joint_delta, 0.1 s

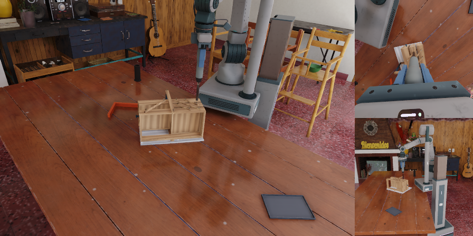R joints -118 6 -35 108 4 67 52, 93 407 347, 0 0 -100, -50 87 0, 35. Torso joints 505. Base. Camera -252 1337 679, 36 -77 -52, -89 -45 4

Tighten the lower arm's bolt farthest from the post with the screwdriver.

R488503485506505492199466 B500500500
